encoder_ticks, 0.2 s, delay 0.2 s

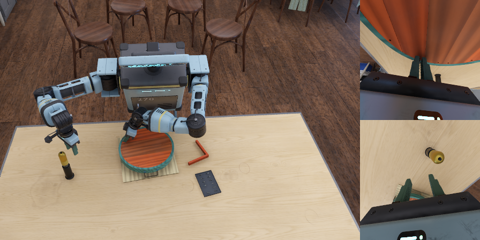R joints 115 71 -70 106 -86 107 -100, 456 -414 247, -1 0 -100, -71 -71 1, 44. L joints 109 -4 -99 114 65 -63 27, 271 -176 94, 0 -45 -89, 99 -9 4, 6. Torso joints 390. Base. Camera 1505 -17 1495, -70 8 -71, 9 100 3
3355,2859,1257,3255,1070,3269,911,44,3291,2004,925,3344,2782,1333,2350,6,390,0,0,2048

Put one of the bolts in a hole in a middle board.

3356,2859,1257,3255,1070,3269,911,44,3290,2003,922,3345,2780,1330,2352,0,390,0,0,2048
